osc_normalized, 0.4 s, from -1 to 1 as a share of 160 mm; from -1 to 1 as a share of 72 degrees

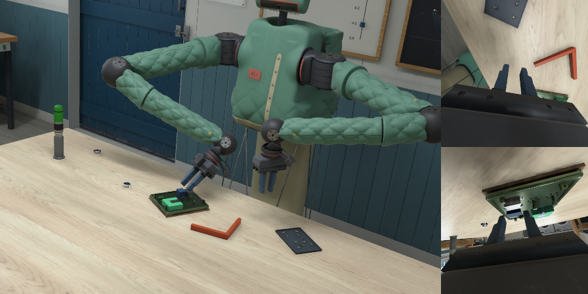R 602 -16 54, 64 -31 -71, 44 90 0, 38. L 561 288 130, 0 0 -100, 90 -44 0, 24. Base. Camera 2083 1066 898, -79 -51 -35, -57 82 9

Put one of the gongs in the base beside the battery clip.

[-0.034, 0.015, 0.041, 0.000, 0.000, 0.000, 0.31, 0.000, 0.000, 0.000, 0.000, 0.000, 0.000, 0.55, 0.000, 0.000, 0.000]
